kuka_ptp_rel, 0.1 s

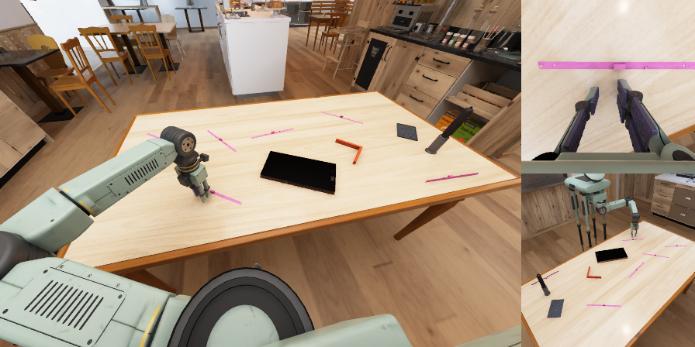R joints -72 97 91 113 84 86 -5, 664 120 33, 0 0 -100, -59 -81 0, 30. Torso joints 600. Base. Head -12 47. Camera 234 -17 569, 66 -15 -73, -21 -98 0

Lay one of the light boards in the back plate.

PTP_REL {A1 -0.21, A2 0.09, A3 -0.08, A4 1.13, A5 -0.04, A6 -0.07, A7 -0.92}
